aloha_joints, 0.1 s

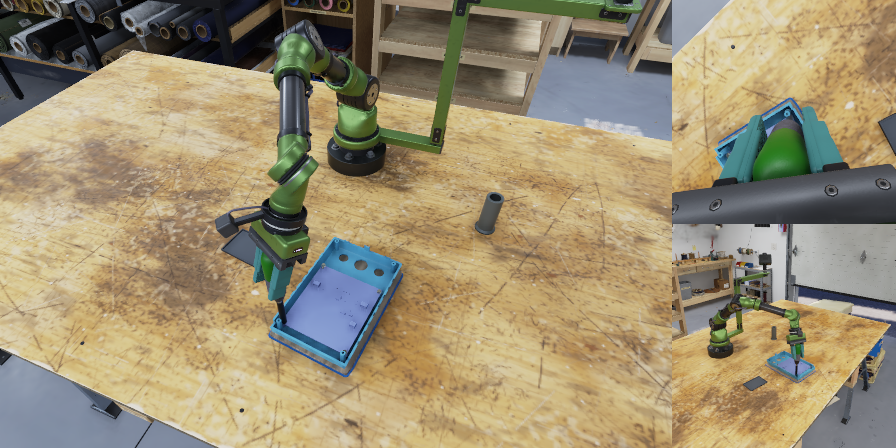R joints 13 47 41 65 -69 79 -142, 588 44 922, 29 -16 -94, -50 -87 0, 37. Camera 924 304 1481, -65 -26 -72, -36 93 -2
[0.228, 0.821, 0.719, 1.142, -1.202, 1.372, -2.486, 0.39]

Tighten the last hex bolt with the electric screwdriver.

[0.228, 0.813, 0.719, 1.137, -1.197, 1.380, -2.494, 0.29]
